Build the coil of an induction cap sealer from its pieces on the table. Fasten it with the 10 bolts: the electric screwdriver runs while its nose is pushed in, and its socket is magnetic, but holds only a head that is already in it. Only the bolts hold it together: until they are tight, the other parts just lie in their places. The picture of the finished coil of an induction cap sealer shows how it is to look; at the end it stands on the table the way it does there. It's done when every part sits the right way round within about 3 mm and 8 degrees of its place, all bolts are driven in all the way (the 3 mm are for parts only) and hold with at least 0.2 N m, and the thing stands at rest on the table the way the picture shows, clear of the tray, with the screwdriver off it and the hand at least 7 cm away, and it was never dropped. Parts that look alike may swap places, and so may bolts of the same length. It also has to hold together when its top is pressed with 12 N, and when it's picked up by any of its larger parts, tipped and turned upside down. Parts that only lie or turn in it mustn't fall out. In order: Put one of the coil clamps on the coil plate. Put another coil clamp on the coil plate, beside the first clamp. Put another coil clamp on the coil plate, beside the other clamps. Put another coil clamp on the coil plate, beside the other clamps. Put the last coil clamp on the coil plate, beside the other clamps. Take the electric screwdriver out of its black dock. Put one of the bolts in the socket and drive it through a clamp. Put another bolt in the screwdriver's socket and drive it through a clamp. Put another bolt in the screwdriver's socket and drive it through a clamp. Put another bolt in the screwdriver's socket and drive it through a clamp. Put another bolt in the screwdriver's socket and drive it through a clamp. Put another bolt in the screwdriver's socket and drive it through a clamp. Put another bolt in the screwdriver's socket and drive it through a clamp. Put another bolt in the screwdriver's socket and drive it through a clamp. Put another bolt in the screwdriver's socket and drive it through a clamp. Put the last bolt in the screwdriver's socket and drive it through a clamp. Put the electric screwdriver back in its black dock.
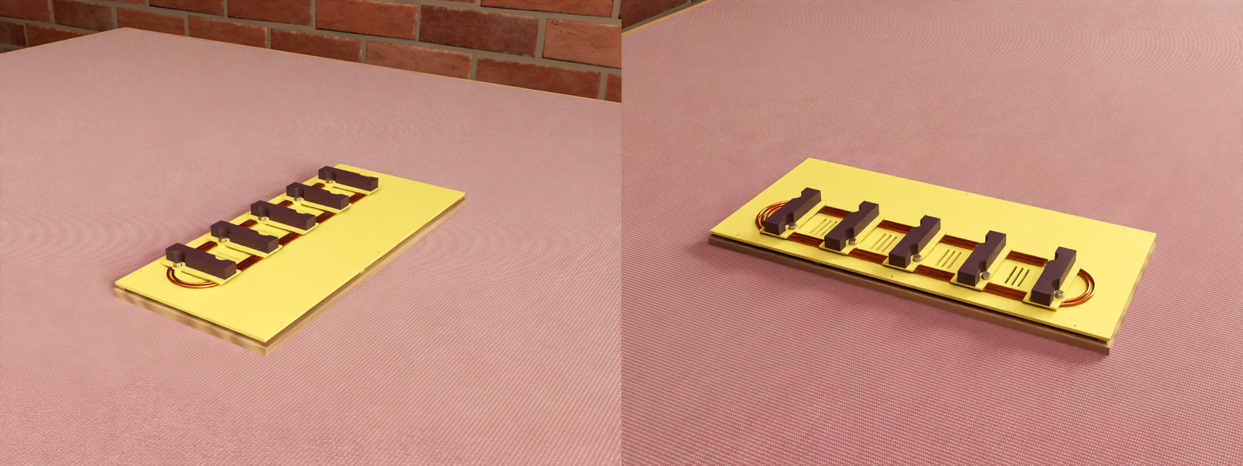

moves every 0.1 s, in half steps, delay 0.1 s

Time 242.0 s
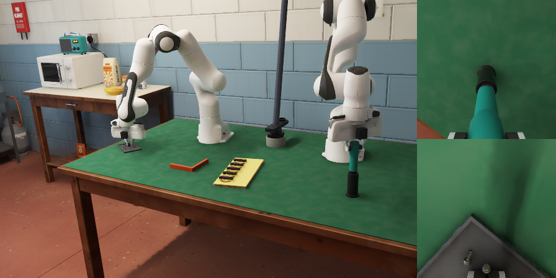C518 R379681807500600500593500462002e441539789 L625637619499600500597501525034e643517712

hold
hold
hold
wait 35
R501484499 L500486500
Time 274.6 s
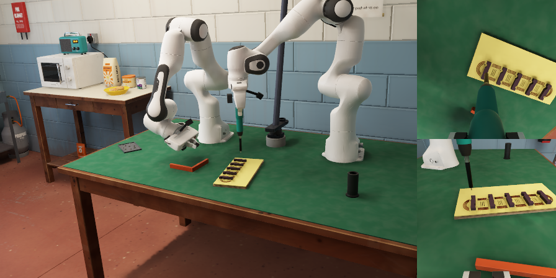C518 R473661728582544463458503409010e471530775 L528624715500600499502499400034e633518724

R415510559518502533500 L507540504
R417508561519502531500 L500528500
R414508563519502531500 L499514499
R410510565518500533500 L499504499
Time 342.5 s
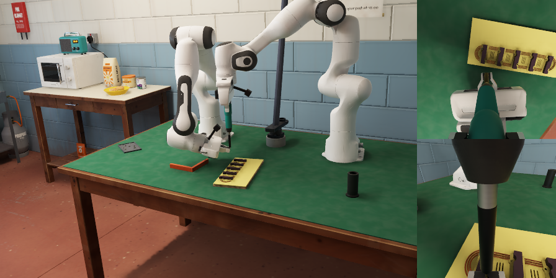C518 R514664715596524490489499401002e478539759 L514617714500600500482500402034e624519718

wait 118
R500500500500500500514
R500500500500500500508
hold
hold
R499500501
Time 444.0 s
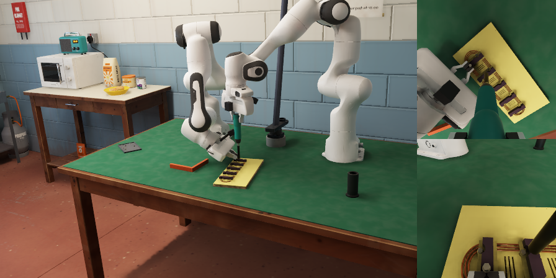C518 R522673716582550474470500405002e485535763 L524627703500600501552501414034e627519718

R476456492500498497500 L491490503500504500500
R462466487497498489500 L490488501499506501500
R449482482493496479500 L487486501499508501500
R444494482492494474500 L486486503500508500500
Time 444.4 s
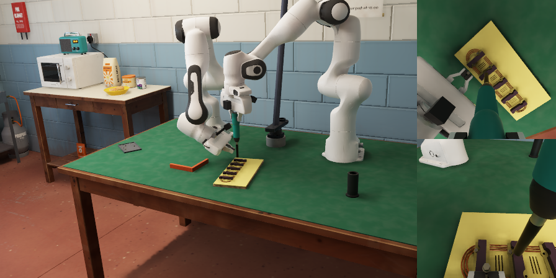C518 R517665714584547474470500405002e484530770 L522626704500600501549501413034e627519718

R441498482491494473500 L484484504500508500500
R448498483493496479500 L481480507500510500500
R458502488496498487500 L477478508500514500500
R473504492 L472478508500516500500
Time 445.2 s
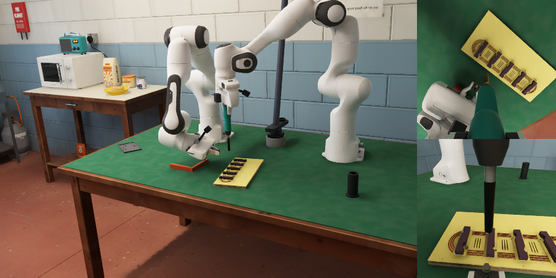C518 R502665710593528475474499403002e471538762 L512618706500600500530500405034e622520715

L467472509500518500500
L469480508500514500500
L472492508501510501500
L480508508501506501500
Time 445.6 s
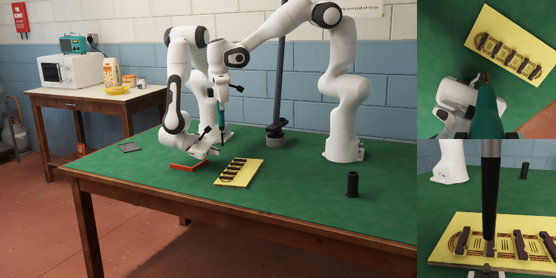C518 R502665710593528475474499403002e471538762 L505612708500600500517500402034e618521713

L490520504
L499520501
hold
R500498500
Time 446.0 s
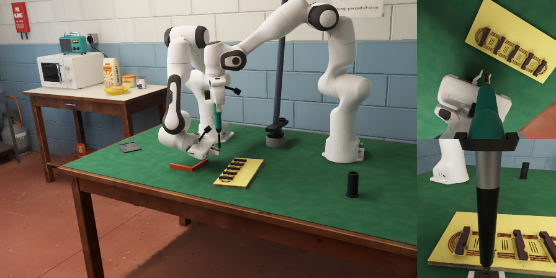C518 R502665710593528475474499403002e471538762 L503616709500600501515501401034e615522711

hold
hold
L499498501499502499500
hold
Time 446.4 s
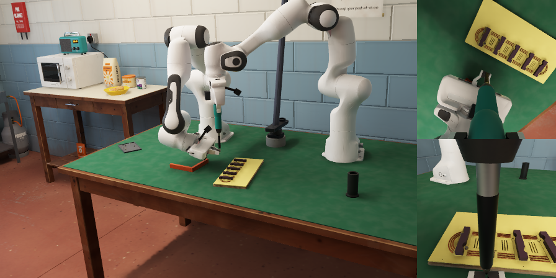C518 R502664710593528475474499403002e472538762 L503616709500600501515501401034e615522711

L500500500500500500500
hold
hold
hold
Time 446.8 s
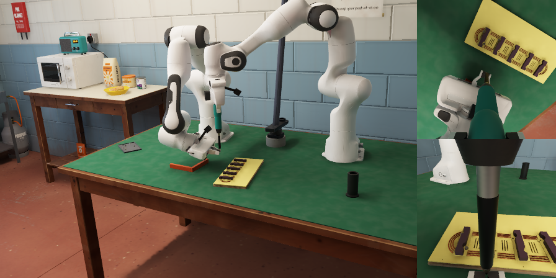C518 R502664710593528475474499403002e472538762 L503616709500600500514500401034e615522711

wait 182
R500498500500504500500
R500494500500506500500
R500494500500506500500
R500496500
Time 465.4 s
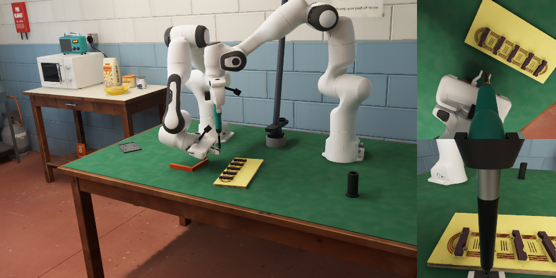C518 R502664710592528473473499404002e472538763 L503616709500600500514500401034e615522711

R500498500
R500496500
R500496500
R500496500
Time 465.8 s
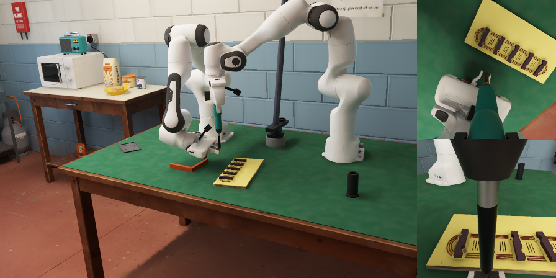C518 R502663710592528472471499404002e472537764 L503616709500600500514500401034e615522711

hold
hold
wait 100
R500500500500500500514
R500500500500500500508
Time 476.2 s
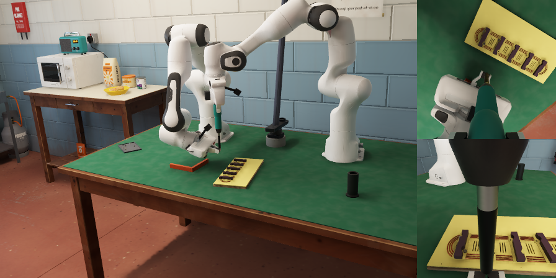C518 R502663710592528472471499404002e472537764 L503616709500600500514500401034e615522711

hold
hold
R490498504 L500492500
R472496511 L501482499
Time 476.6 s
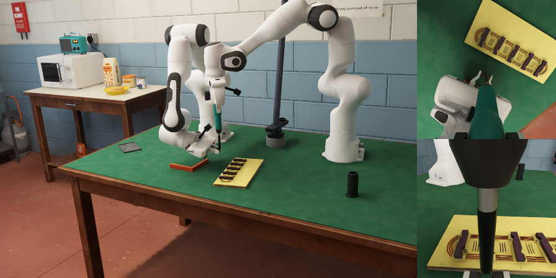C518 R502663710592528472471499404010e472537764 L503616709500600500514500401034e615522711

R449496522501500501500 L509480495
R430500540503500503500 L522496485
R421502554506502506500e483492519 L536516477500502500500
R417504563513504510500 L549534470
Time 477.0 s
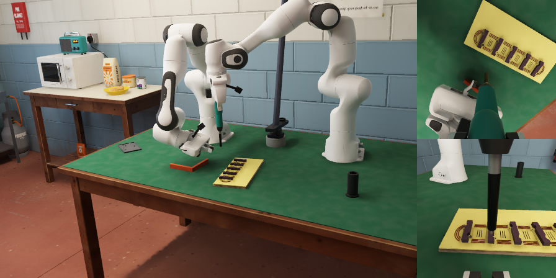C518 R492662715591529472471500404010e469536767 L505614708500600500514500401034e617521712

R421504568520504515500 L552542470500502500500
R422506566524506519500 L541548477
R425508561526508522500 L526548486
R430506557528510523500 L514544495499500499500
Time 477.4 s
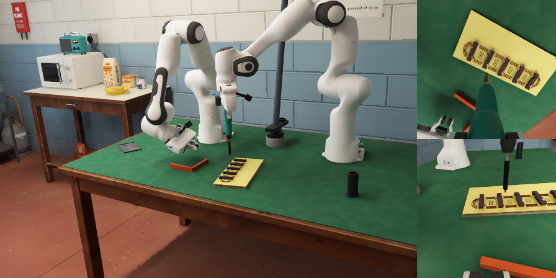C518 R474663729587542473466508406010e467532774 L515623702500600501512501401034e622520714

R430506559528510523500 L507536499
R428506564529512525500 L501526501
R427504568528512526500 L499516501
R429502565525512526500
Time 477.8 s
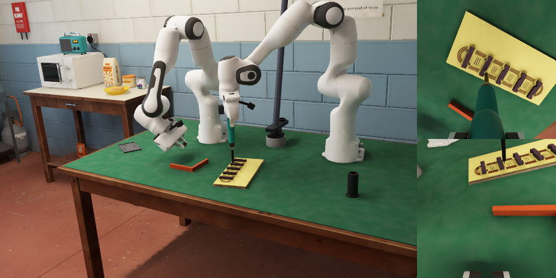C518 R459664742576561476456521413010e468527782 L517631701500600500512500401034e619521712

R429504562525514526500 L500500500
R428506561525516526500
R425506558524516527500
R424508559521518527500
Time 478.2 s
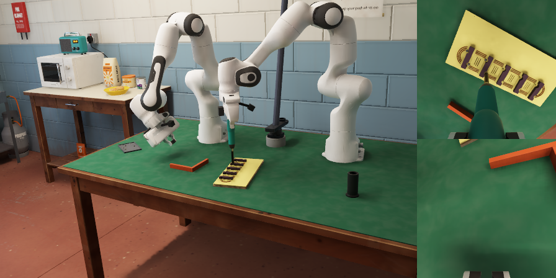C518 R443665756561577481442527423010e469524791 L516632701500600500512500401034e618521711

R424510562521518527500
R425508566521518527500
R425506566519520529500
R424506565519520529500
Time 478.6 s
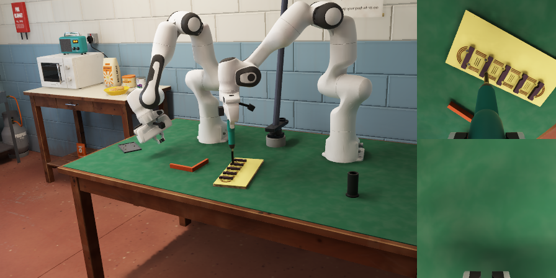C518 R429666767545588486429525434010e468523795 L516632701500600500512500401034e618521711

R424506562518520527500
R424504559516522529500
R424504559515522530500
R421506562514520529500
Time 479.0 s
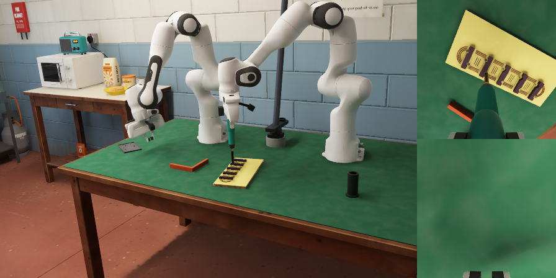C518 R410667783522597493414516451010e466523796 L516632701500600500512500401034e618521711

R417508566511518526500
R418508568507514521500
R429514562505510514500
R441530548504506510500e447536471
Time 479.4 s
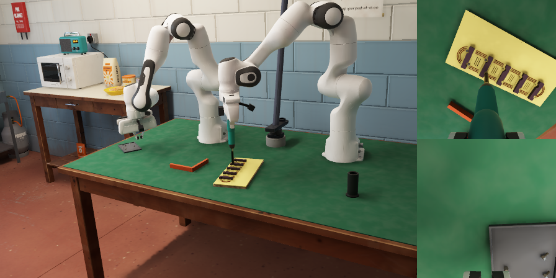C518 R395669795506600498407505463010e459527792 L516632701500600500512500401034e618521711

R460542530
R481544515
R494534503
hold
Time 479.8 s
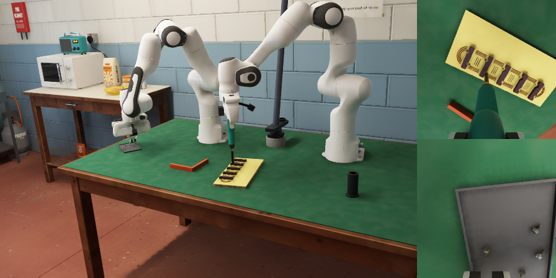C518 R384675805500600500406500466010e448534788 L516632701500600500512500401034e618521711

R500504500
hold
hold
hold
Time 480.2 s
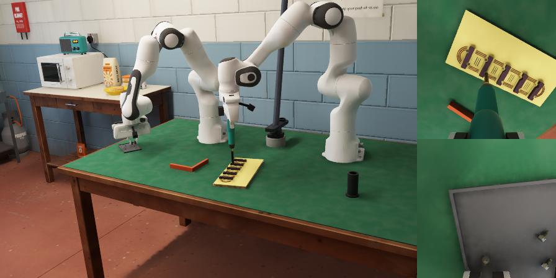C518 R384678805500600500406500466010e446536787 L516632701500600500512500401034e618521711

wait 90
R500502500500500500503
R500508500500498500503 L500500500
R500510500500498500503
R500510500500498500503 L501502501
R500508500500498500496 L499502501
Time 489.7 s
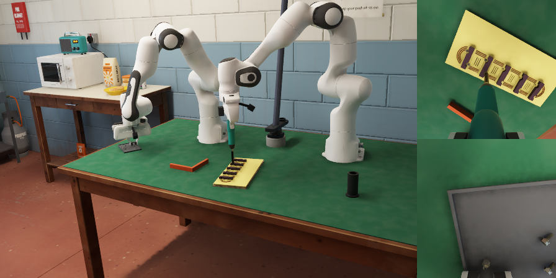C518 R384680805500600500406500466013e445537787 L516633701500600500512500401034e618521711

R500506503 L499502501
R501506504 L500502500
R499504501
L501502499
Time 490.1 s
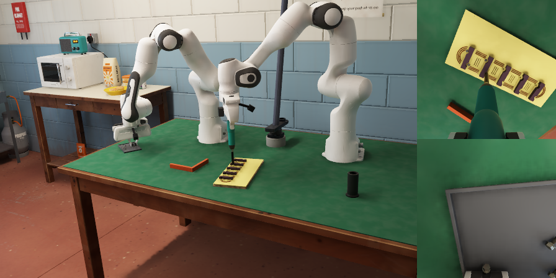C518 R384681805500600500406500465007e444537787 L516633701500600500512500401034e618521711

R499500501
hold
R500500500
hold
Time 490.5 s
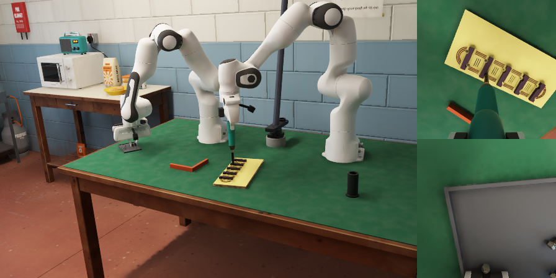C518 R384681805500600500406500465007e444538787 L517634701500600500512500401034e618521711

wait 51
R500498500
hold
hold
hold
hold
hold
hold
hold
hold
hold
hold
hold
hold
hold
hold
hold
hold
R500500500500500500493
hold
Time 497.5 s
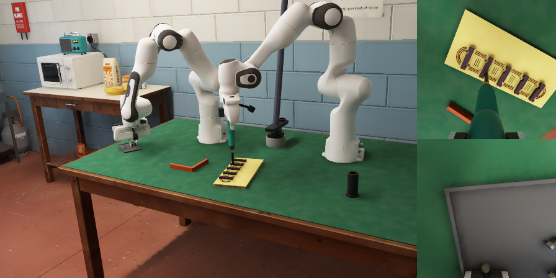C518 R384681805500600500406500465007e444537787 L517634701500600500512500401034e618521711

hold
hold
hold
hold
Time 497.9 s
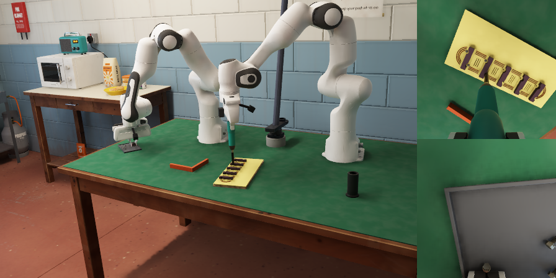C518 R384681805500600500406500465002e444537787 L517634701500600500512500401034e618521711

hold
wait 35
R500498500
R500482500
R500460497
